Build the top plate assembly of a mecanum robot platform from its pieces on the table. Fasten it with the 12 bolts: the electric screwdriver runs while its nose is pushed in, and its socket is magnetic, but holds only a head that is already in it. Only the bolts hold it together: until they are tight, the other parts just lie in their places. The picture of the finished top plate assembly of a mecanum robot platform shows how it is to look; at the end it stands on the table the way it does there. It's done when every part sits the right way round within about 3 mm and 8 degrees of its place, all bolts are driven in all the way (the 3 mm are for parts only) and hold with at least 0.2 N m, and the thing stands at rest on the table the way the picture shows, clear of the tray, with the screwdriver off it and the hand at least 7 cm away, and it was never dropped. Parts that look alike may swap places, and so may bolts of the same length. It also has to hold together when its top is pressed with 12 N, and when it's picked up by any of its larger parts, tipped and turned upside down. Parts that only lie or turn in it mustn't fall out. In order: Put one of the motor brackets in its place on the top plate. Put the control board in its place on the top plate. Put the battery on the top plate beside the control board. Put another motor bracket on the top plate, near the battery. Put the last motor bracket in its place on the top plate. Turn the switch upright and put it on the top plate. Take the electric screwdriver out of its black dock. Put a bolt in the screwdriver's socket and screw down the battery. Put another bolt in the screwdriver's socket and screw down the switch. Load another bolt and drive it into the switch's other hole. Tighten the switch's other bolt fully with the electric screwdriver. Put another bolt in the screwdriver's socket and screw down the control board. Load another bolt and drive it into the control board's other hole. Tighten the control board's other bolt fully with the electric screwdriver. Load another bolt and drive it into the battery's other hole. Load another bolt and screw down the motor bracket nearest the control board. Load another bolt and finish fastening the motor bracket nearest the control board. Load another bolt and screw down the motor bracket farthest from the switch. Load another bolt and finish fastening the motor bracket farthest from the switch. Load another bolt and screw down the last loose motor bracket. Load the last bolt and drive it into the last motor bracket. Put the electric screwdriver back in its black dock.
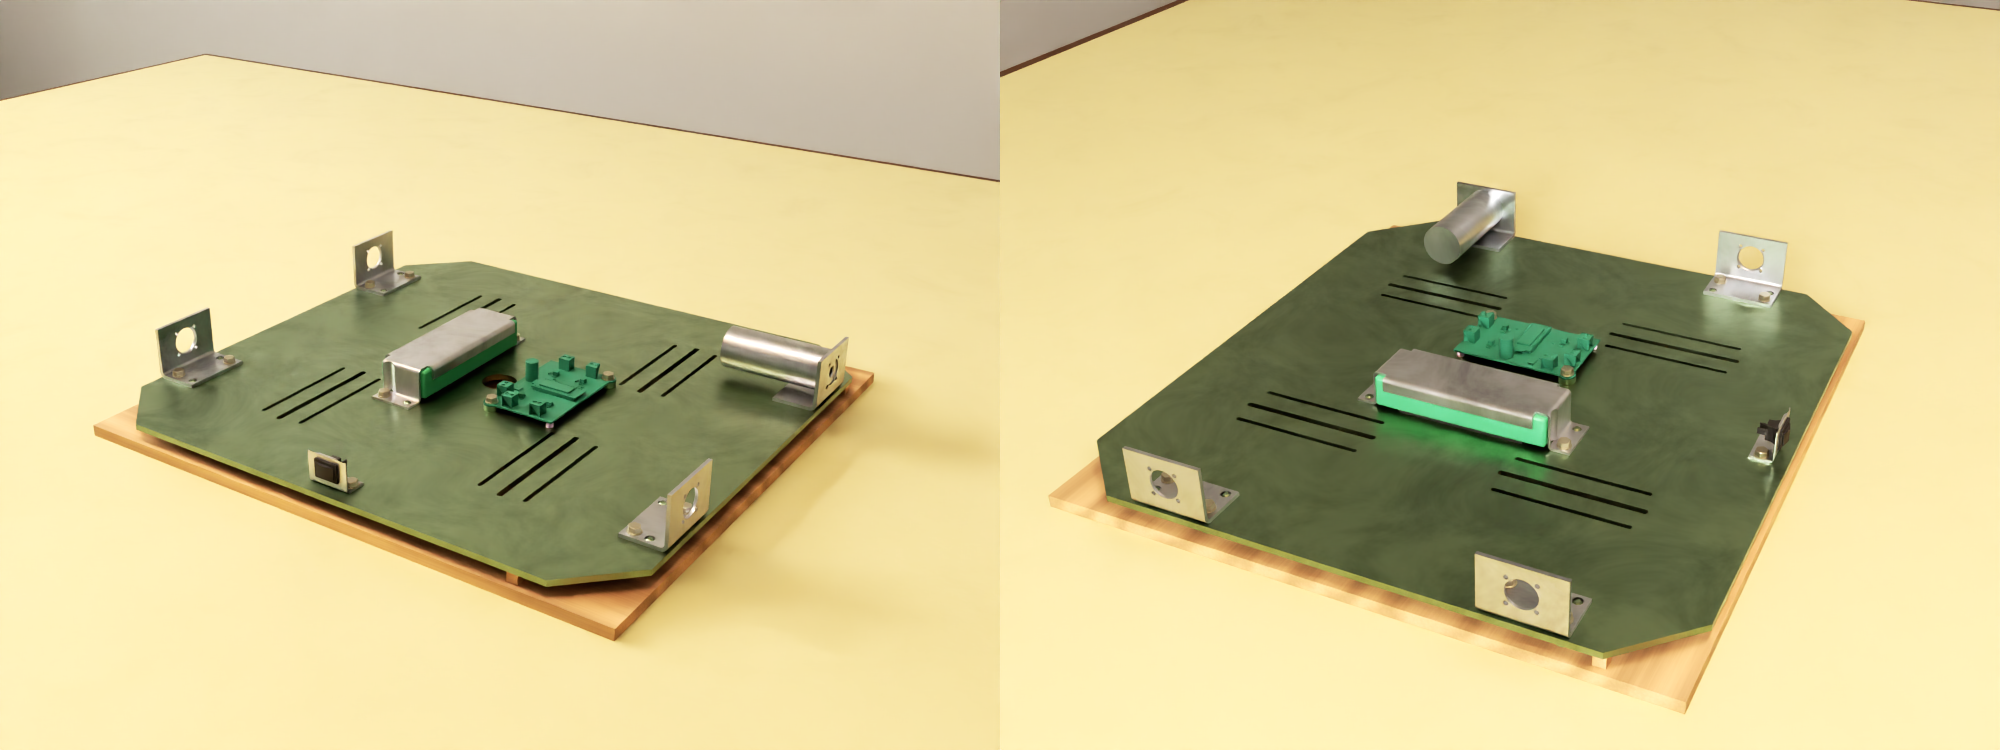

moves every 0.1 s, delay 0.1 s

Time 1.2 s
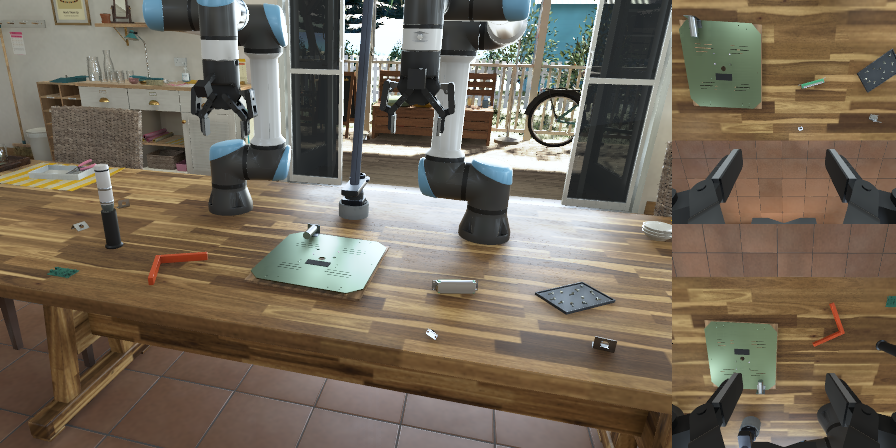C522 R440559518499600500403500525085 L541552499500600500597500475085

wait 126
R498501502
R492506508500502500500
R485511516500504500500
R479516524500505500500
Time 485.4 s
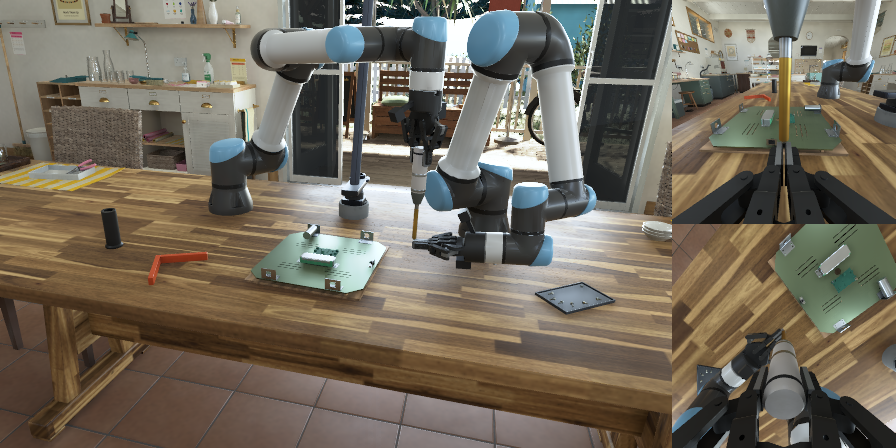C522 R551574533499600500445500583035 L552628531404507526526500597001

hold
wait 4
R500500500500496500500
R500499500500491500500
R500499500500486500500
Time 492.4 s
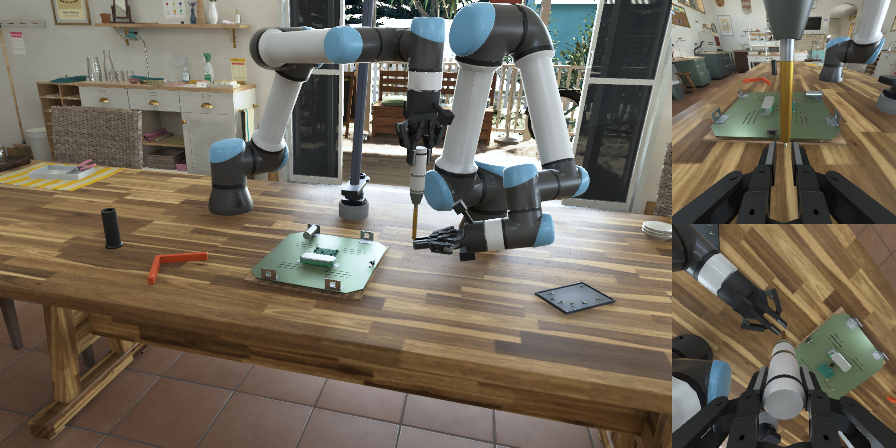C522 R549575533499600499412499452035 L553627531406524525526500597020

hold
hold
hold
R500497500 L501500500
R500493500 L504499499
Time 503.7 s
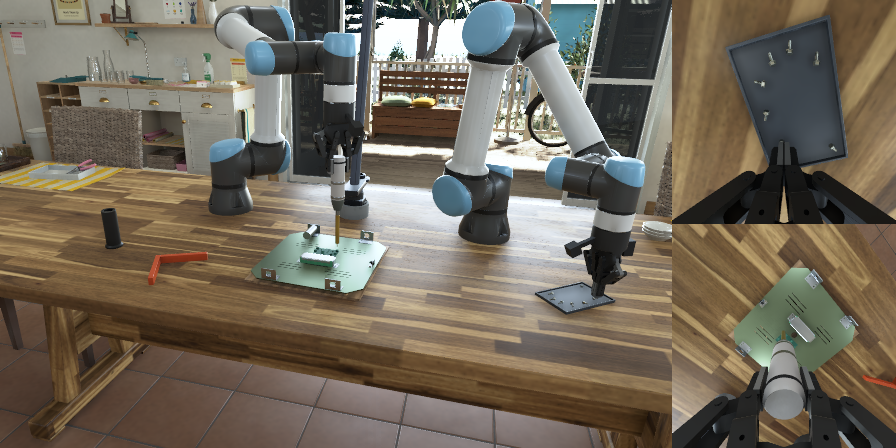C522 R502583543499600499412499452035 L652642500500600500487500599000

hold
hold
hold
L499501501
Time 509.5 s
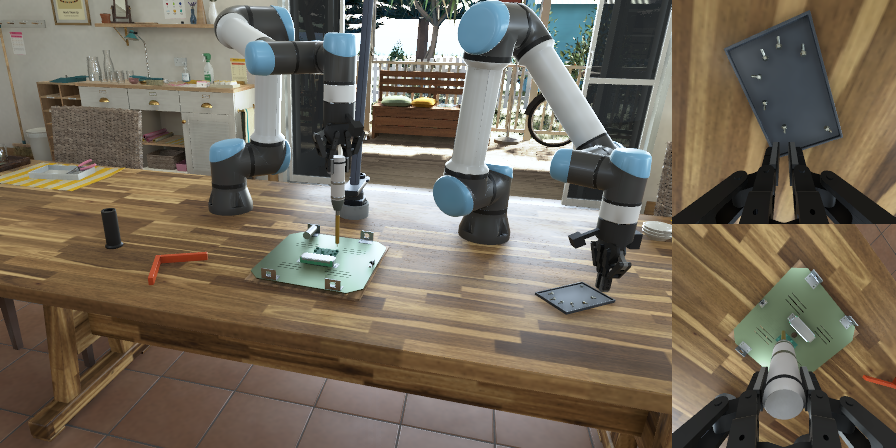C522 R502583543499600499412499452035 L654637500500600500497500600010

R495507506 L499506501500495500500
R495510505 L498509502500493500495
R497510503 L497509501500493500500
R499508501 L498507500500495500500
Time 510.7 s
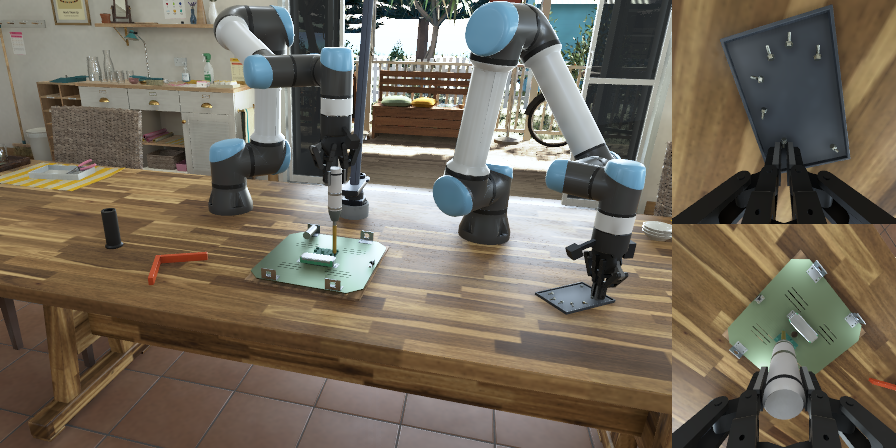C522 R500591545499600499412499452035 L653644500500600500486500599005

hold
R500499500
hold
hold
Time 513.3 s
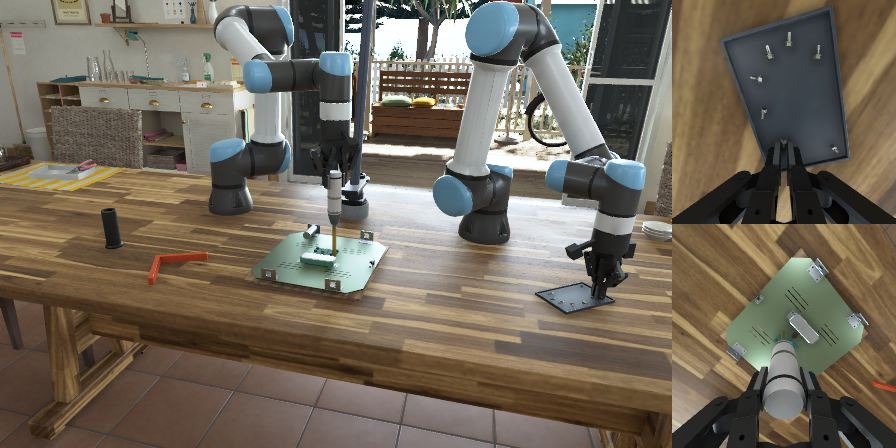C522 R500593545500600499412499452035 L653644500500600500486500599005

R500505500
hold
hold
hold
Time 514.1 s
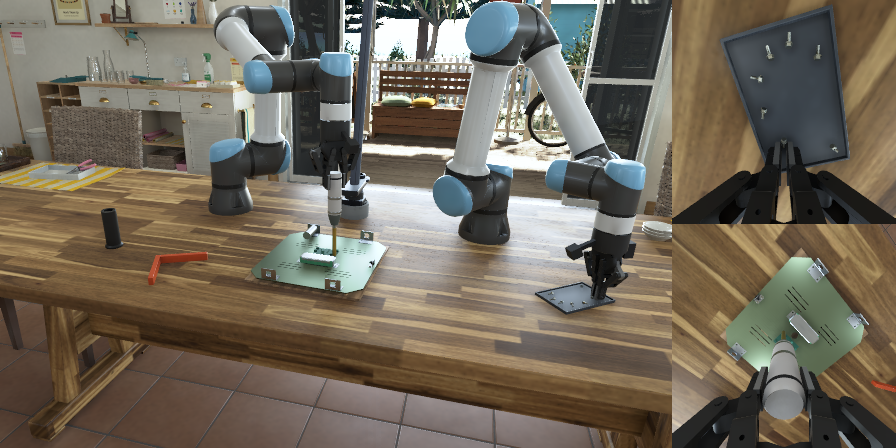C522 R500593545499600499412499452035 L653644500500600500486500599005

hold
hold
hold
R500505500
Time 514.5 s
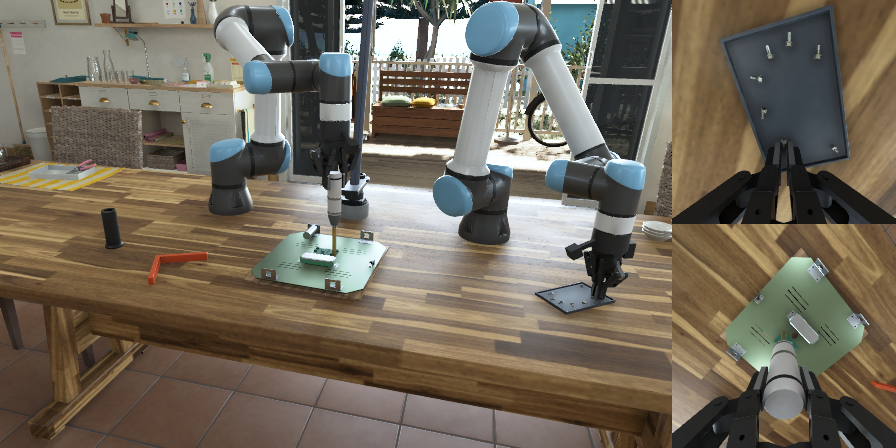C522 R500594545500600499412499452035 L653644500500600500486500599005

hold
hold
R499505501
hold
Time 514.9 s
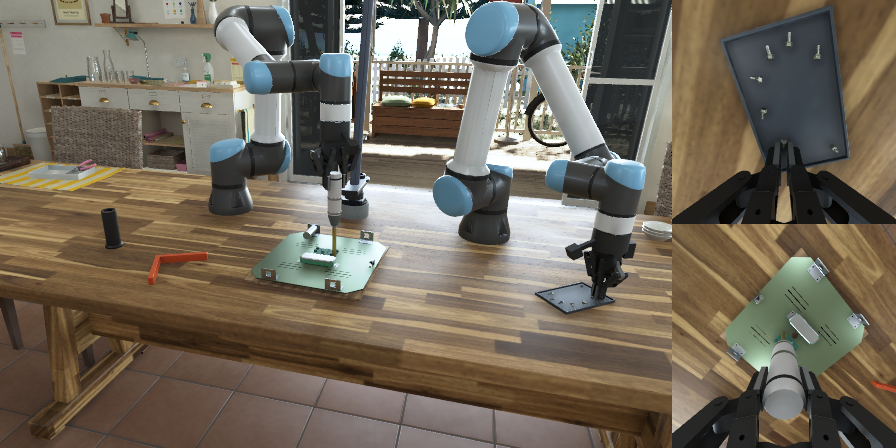C522 R500594545500600499412499452035 L653644500500600500486500599005

hold
R500505501
hold
hold
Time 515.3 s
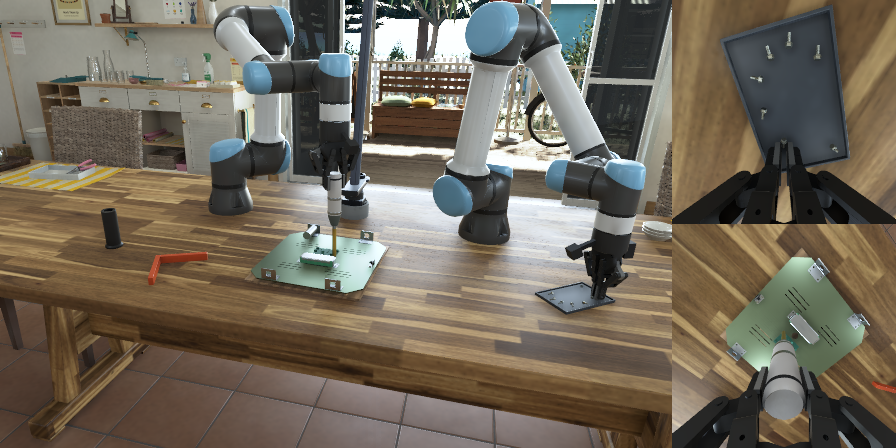C522 R500594545500600499413500452035 L653644500500600500486500599005

R499505500
hold
hold
R499506501
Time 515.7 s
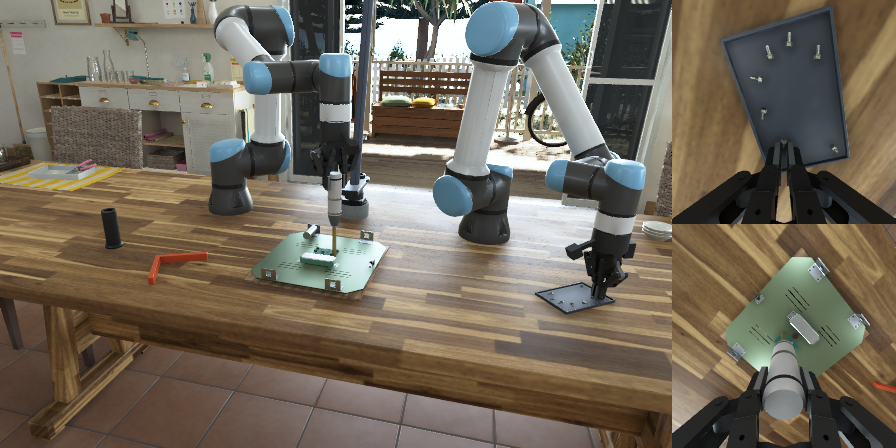C522 R500594545500600499412500452035 L653644500500600500486500599005

hold
hold
hold
hold
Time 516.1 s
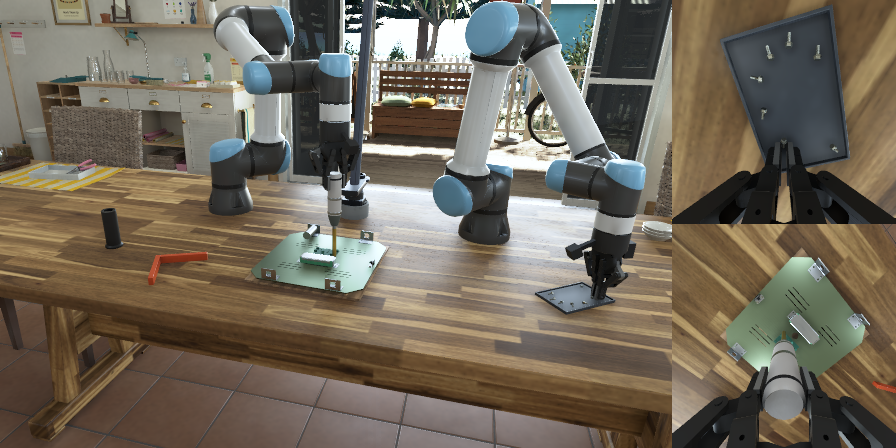C522 R500594545500600499412500452035 L653644500500600500486500599005

L500501500500500500495
R500504500
R500503500
R499502500
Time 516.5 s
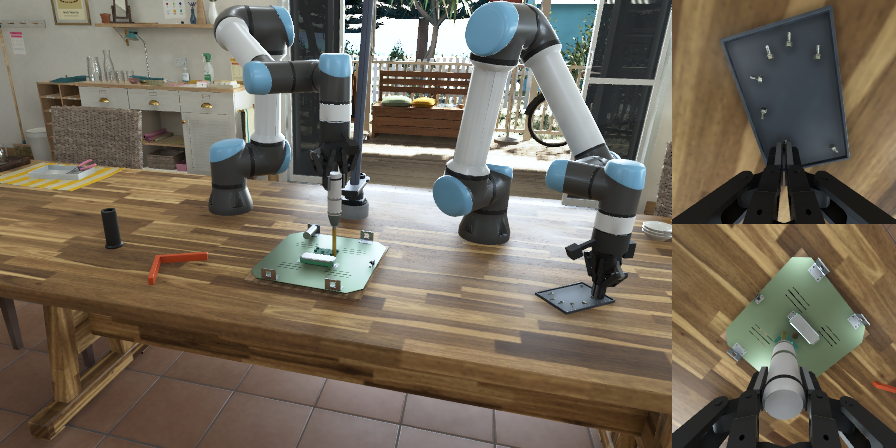C522 R500594545500600499412500452035 L653644500500600500486500599001

R499501500
R500500500
R500500500 L500500499
R500500500 L500498500
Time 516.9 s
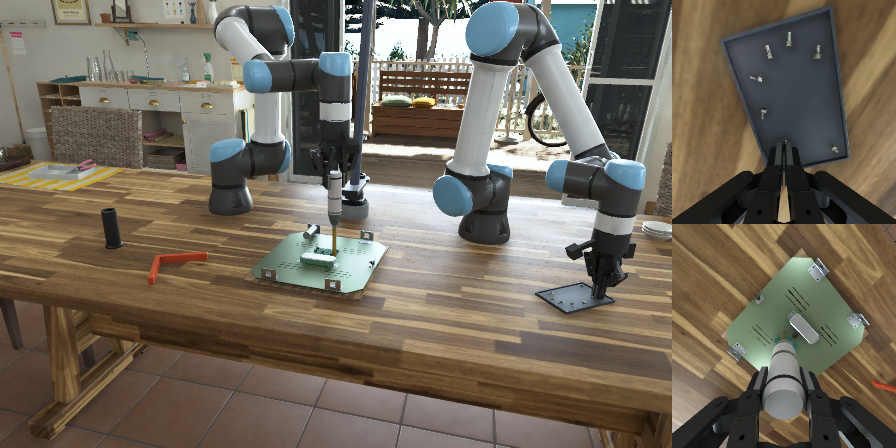C522 R500593545500600499412500452035 L653644500500600500486500599001

L500496500
L500494500
L500495500
L500497500
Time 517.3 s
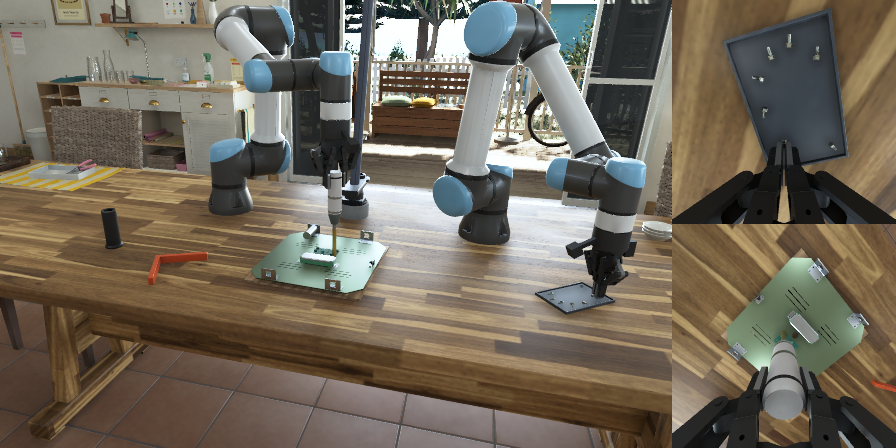C522 R500593545500600499412499452035 L653642500500600500486500599001

hold
hold
hold
hold
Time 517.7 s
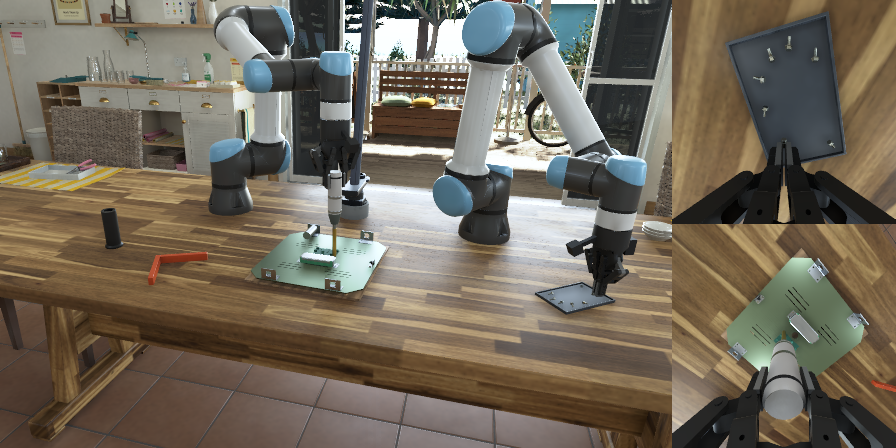C522 R500593545500600499412499452035 L653642500500600500486500599001

hold
hold
hold
hold
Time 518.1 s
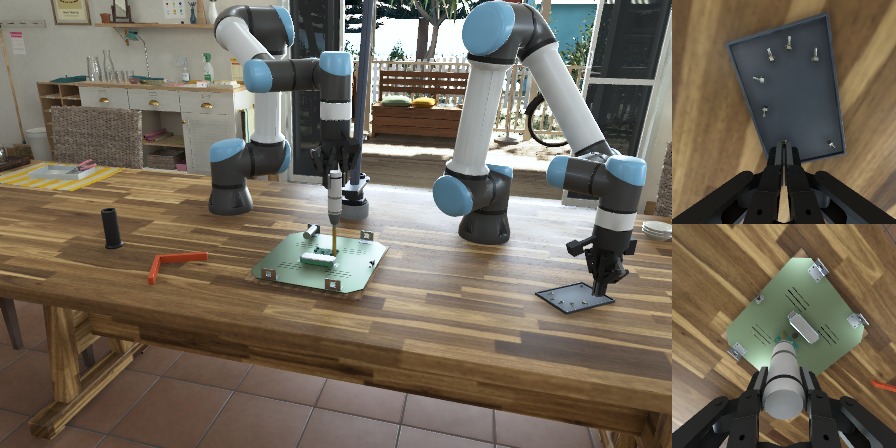C522 R500593545500600499412499452035 L653642500500600500486500599001

hold
hold
R500498500
R499494500
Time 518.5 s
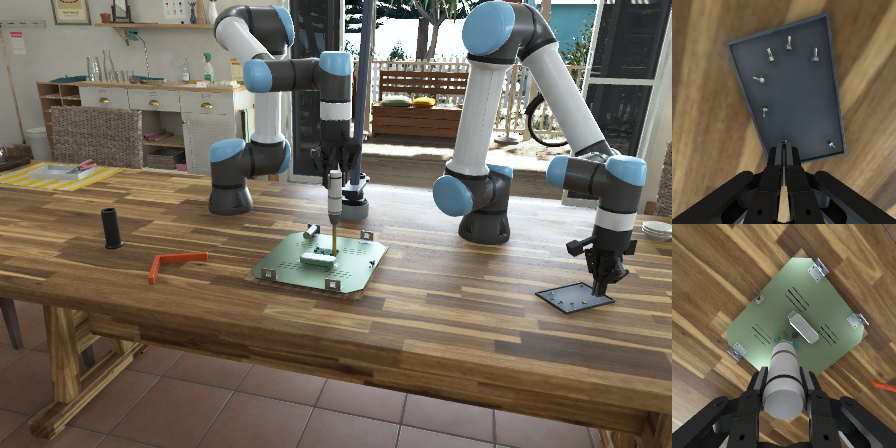C522 R500593545500600499412499452035 L653642500500600500486500599001

R499487501
R497481504
R488485514
R480491523
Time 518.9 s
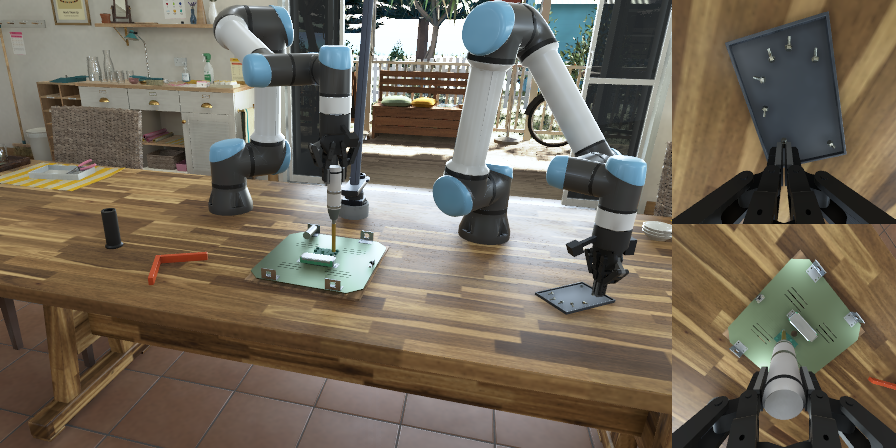C522 R499588546499600499412499452035 L653642500500600500486500599001

R479495524
R483496521
R489498515
R493499510
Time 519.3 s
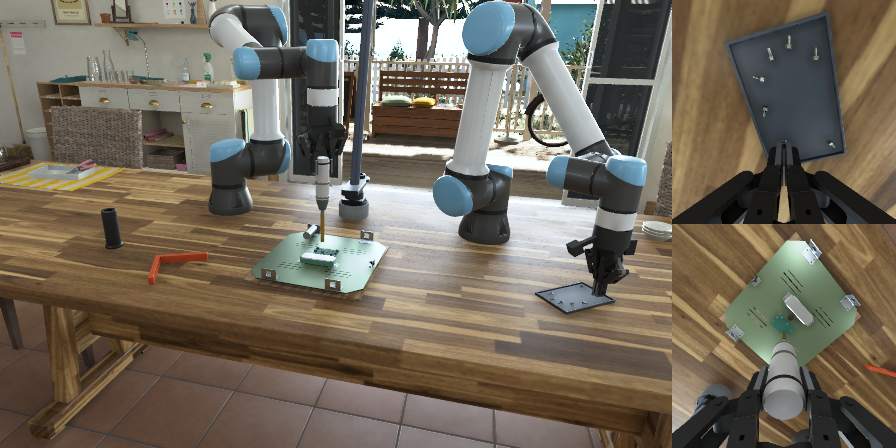C522 R490586556500600499412499452035 L653642500500600500486500599001

R496501505
R498502502
R499502500
R499501500
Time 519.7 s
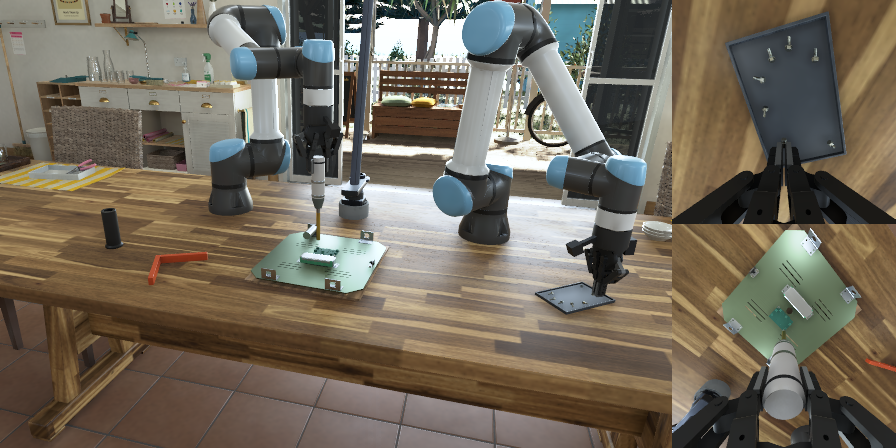C522 R489587558499600499412499452035 L653642500500600500486500599001

hold
hold
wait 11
R500500500
R500503500
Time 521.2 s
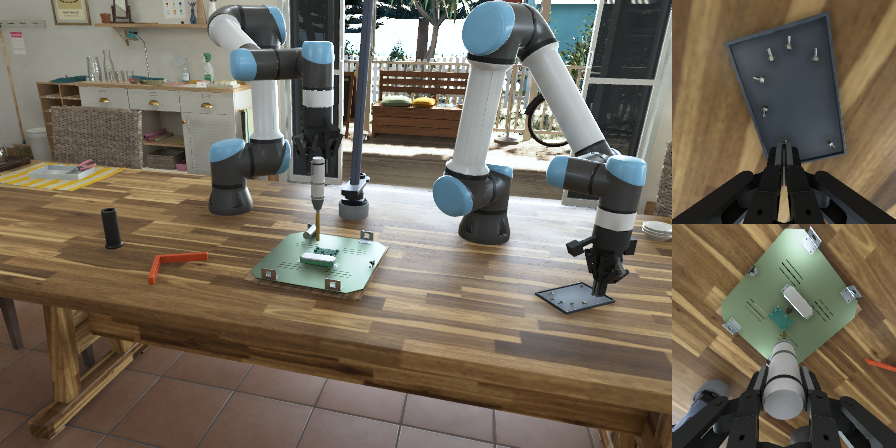C522 R489588558499600499412499452035 L653642500500600500486500599001

R500505500
R500504500
R500503500
R500502500
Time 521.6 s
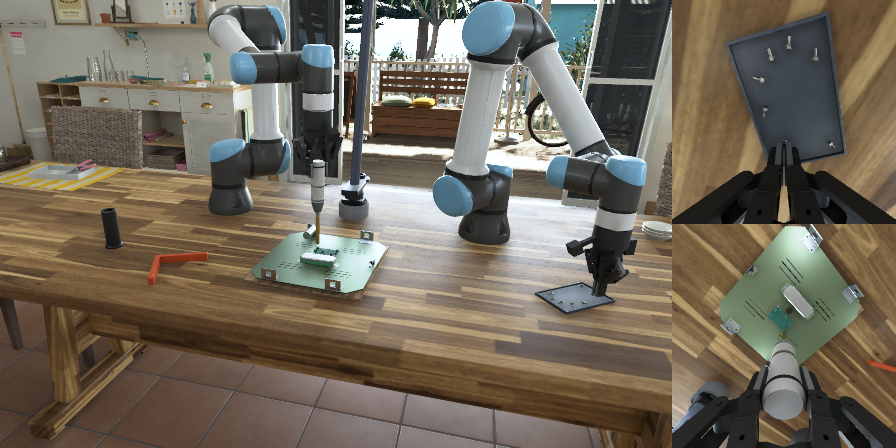C522 R489590558499600499412499452035 L653642500500600500486500599001

R500501500
R500501500
R500502500
R500502500
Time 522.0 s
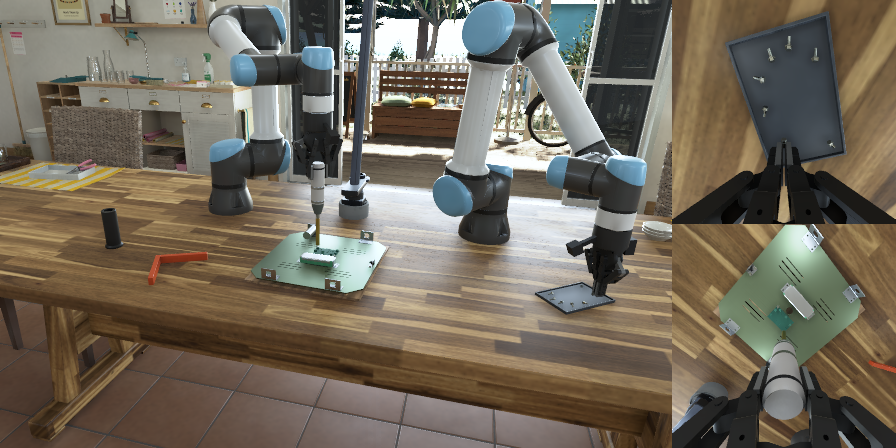C522 R489591558499600499412499452035 L653642500500600500486500599001

R499502500
hold
hold
hold
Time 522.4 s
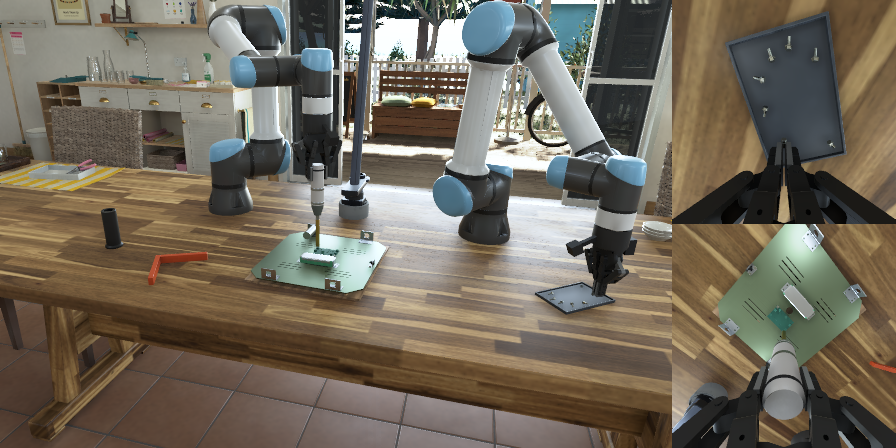C522 R488592558500600499412499452035 L653642500500600500486500599001

hold
hold
hold
R500502500
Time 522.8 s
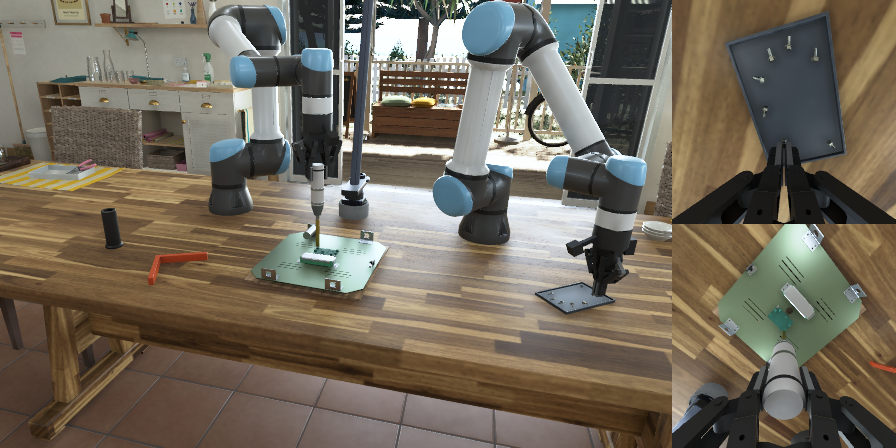C522 R488592558500600499412499452035 L653642500500600500486500599001

R500504500
R500504501
hold
R500503501
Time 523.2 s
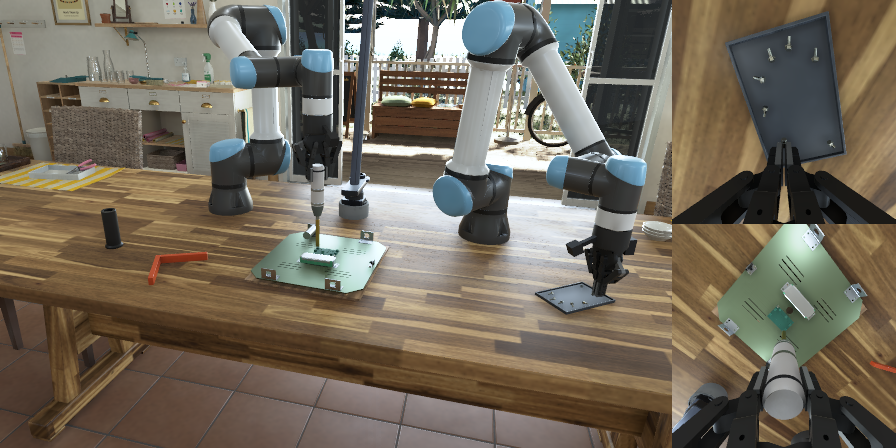C522 R488592558500600499412499452035 L653642500500600500486500599001

R499504501
hold
R499504501
R499504501
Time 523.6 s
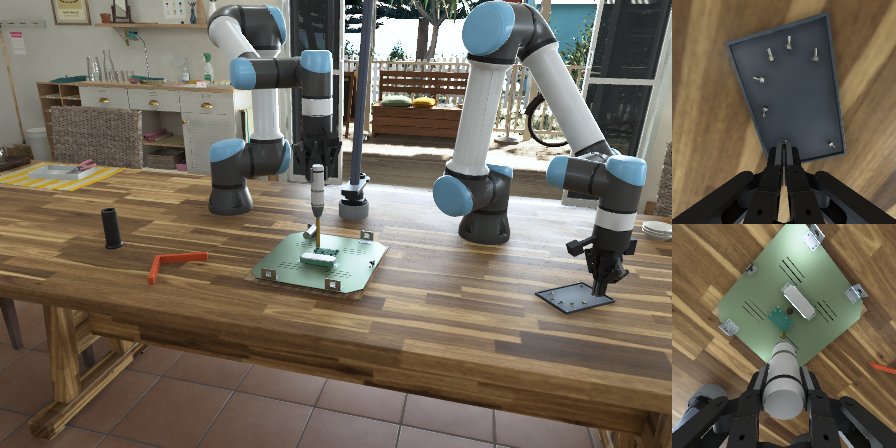C522 R488593558500600498412499452035 L653642500500600500486500599001

hold
R499504500
hold
R499504500
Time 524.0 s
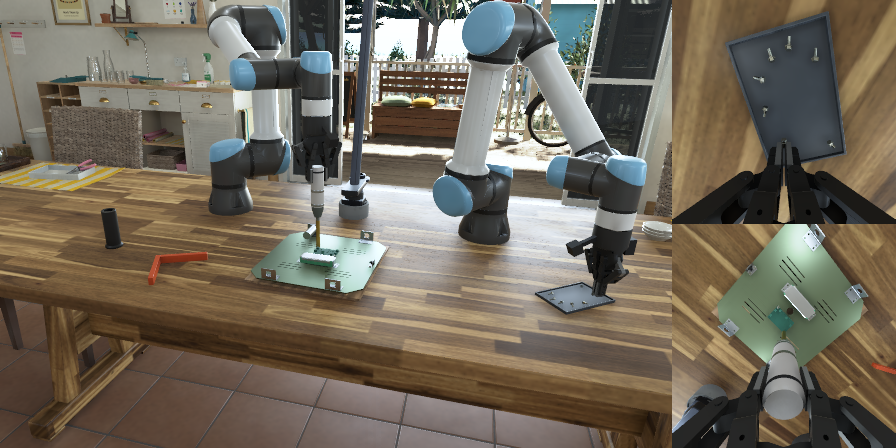C522 R488593558500600499412500452035 L653642500500600500486500599001

R499504500
R500504500
R500504500
R500504501
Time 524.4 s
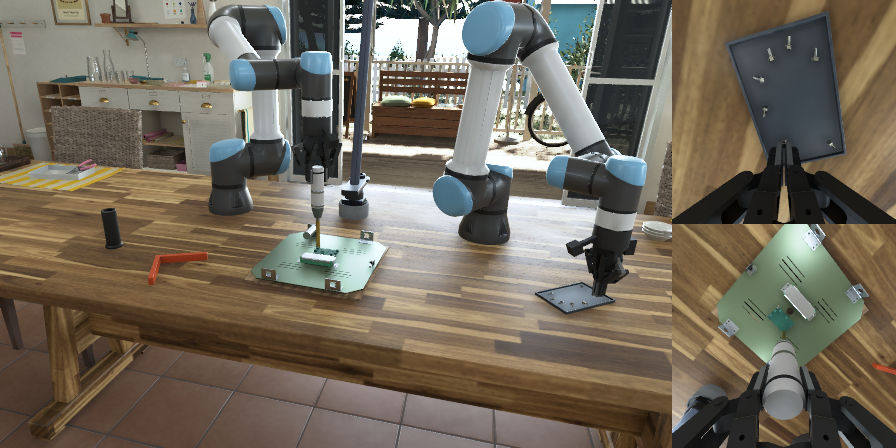C522 R488593558500600499412500452035 L653642500500600500486500599001

R499504501
R499504501
hold
R499505501
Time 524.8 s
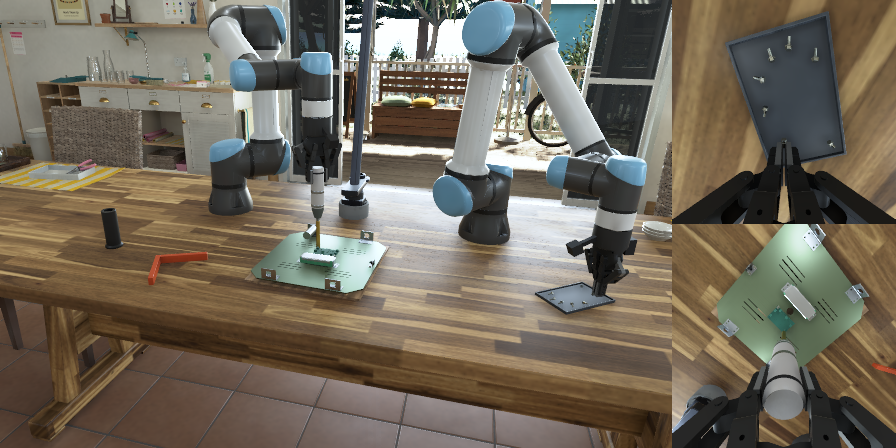C522 R488594558500600499412500452035 L653642500500600500486500599001

hold
hold
hold
hold
